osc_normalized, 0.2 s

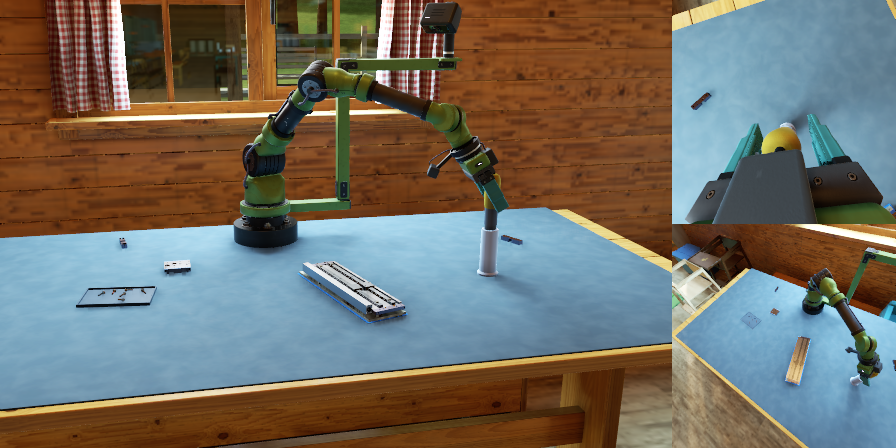R 380 479 172, 11 51 -85, 99 -15 4, 66. Camera 1844 -194 570, -94 20 -28, 20 98 0

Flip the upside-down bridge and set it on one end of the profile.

[-0.005, -0.017, 0.050, 0.000, 0.000, 0.000, -0.40]
